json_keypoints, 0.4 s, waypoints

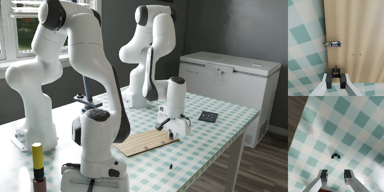R 580 -536 56, 6 -10 -99, -86 -51 0, 31. L 491 76 30, 0 0 -100, -96 29 0, 15. Camera 1085 -1031 635, -55 78 -31, 81 59 5
{"right": {"points": [572.9, -523.2, 175.2, 601.9, -522.8, 56.0, 558.0, -548.7, 56.1]}, "left": {"points": [490.4, 76.2, 150.0, 474.2, 81.0, 30.0, 507.5, 70.8, 30.1]}}

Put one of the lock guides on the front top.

{"right": {"points": [573.0, -523.4, 175.2, 602.0, -522.9, 56.0, 558.0, -548.8, 56.2]}, "left": {"points": [490.0, 76.7, 144.5, 476.3, 80.2, 24.4, 505.0, 71.6, 24.7]}}
